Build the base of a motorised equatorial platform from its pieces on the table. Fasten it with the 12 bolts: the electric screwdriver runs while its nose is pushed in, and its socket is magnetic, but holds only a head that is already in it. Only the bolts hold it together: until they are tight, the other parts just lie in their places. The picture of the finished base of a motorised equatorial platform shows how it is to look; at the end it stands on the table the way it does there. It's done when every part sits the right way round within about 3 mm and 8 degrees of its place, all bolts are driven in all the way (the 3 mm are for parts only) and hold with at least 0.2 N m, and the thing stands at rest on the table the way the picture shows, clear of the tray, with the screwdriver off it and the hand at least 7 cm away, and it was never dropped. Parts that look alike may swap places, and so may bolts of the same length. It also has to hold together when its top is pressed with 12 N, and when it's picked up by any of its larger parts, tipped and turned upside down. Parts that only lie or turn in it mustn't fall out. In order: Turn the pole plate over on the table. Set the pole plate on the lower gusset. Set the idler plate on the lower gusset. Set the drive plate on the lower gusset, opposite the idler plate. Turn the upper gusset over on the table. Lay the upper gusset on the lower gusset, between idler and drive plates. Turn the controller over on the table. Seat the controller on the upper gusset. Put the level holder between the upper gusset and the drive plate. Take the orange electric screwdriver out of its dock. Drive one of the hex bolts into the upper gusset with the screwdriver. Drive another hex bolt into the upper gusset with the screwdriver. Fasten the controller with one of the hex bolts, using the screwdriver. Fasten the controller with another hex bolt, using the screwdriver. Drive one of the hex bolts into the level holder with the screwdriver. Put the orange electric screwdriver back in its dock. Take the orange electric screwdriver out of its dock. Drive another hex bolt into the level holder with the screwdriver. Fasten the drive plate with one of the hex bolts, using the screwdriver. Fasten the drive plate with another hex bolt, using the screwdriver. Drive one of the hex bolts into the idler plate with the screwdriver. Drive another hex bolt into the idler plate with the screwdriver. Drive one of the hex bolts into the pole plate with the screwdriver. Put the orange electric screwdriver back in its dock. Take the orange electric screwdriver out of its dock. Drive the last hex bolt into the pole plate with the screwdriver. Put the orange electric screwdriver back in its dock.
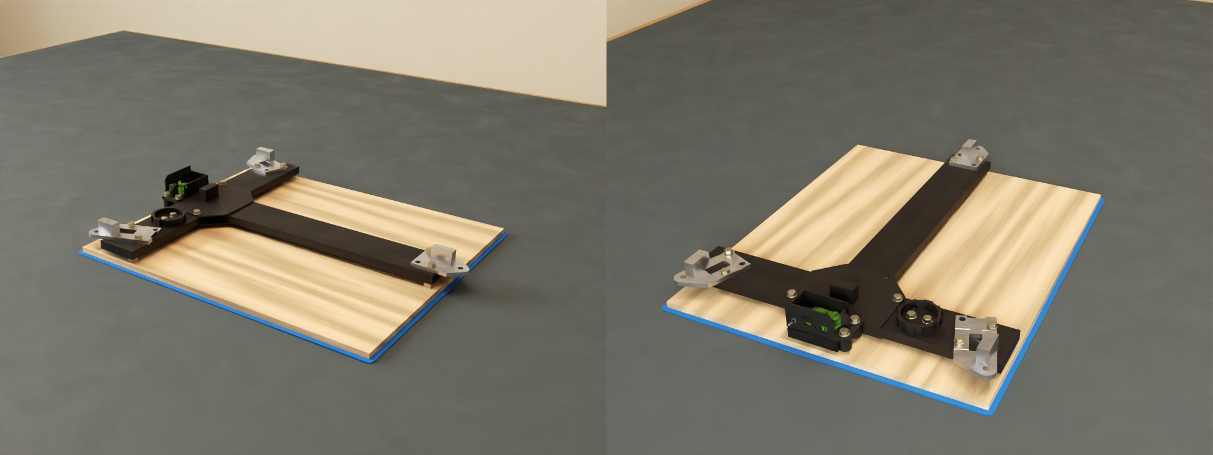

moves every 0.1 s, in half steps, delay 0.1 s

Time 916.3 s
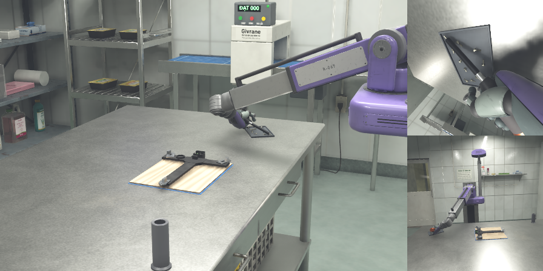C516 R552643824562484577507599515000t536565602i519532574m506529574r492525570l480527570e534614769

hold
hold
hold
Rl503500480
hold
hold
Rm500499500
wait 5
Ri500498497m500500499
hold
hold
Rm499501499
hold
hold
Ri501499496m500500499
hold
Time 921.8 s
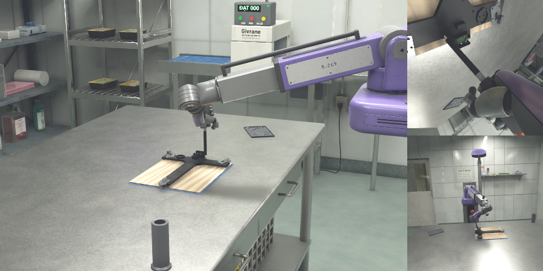C516 R515625730581524554443554561000t536565602i519531573m506529574r492525570l480527570e515588686

Rm500499500
hold
hold
hold
Rm500500499
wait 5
Rm500501499
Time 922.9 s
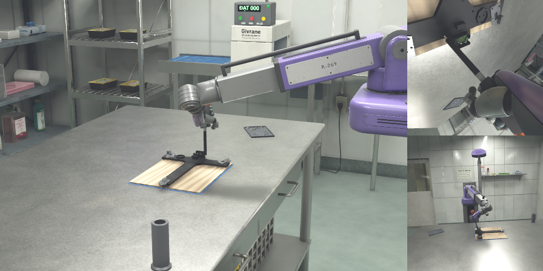C516 R515625731581524554443554561000t536565602i519531573m506528574r492525570l480527570e515588687

hold
Rr499503483
Ri500500497
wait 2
Rt499503498i501499497
hold
Rr500503483
hold
Rm500499499
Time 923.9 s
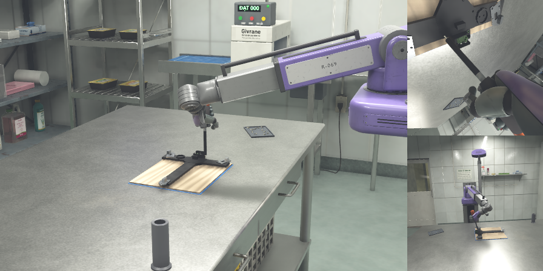C516 R515625731581524554443554561000t536565601i519532574m506529574r492525570l480527570e515588687

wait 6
Rm500500499
hold
hold
Rt498502499
Rm500501500
hold
hold
Ri500498497
R505500497499500503500
R509502496500500504500m500500499
hold
R504500500
R502500504
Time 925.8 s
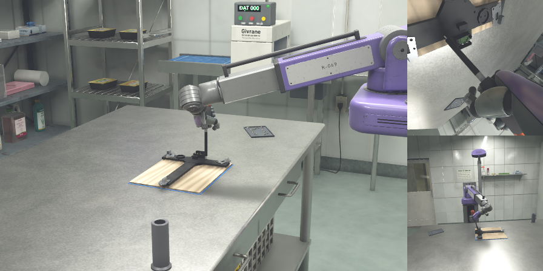C516 R516626730580525554442553562000t536565602i519531574m506529574r492525570l480527570e516589686

Rt498503499i501499496
R503498505
R503498505501500502500
R503494496507500501500m500499499
R502490486515500499500
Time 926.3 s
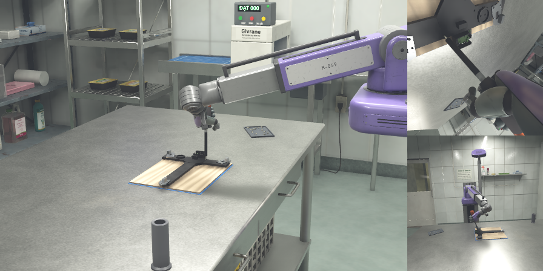C516 R516626731580525554442552562000t536565602i519531573m506529574r492525570l480527570e516589687

R500488478522500500500
R501488473524500500500
R501490473524500500500t498504498i501500497
R500492478520500499500
R500494487511500499500m500500499
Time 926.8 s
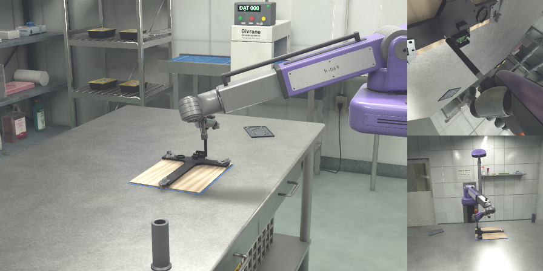C516 R516623724580513558442539571000t536565602i519532574m506528574r492525570l480527570e515594677

hold
hold
hold
Rm500501499
Ri501499497
Rt498503498
hold
hold
hold
hold
Rm500500499
Ri500498497
hold
Rt499502499
Rm500499500
hold
hold
Rm500500499
Ri501499496
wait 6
Rt498503498
hold
Ri501500497
Rm500501499l503501481
hold
Rt498502499
R503500501
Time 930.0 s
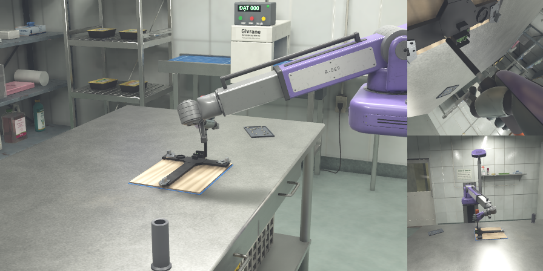C516 R515623723580510559442537573000t536566601i519532573m505529574r492525570l480527570e515596675

R504502500
R504502500i500499497
R505502502
R504502505
R503500505m500500499
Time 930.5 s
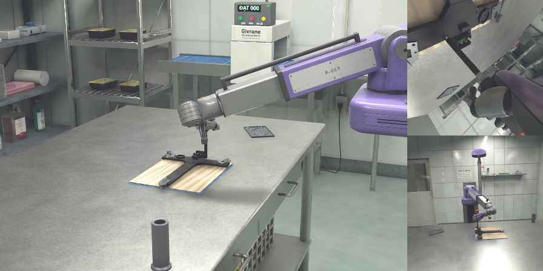C516 R516624723580510559442537573000t536565601i519532573m505529574r492525570l480527570e515597675

R500500504
R499500503
R499500498m500499500
R500498496t498502499
R502498495
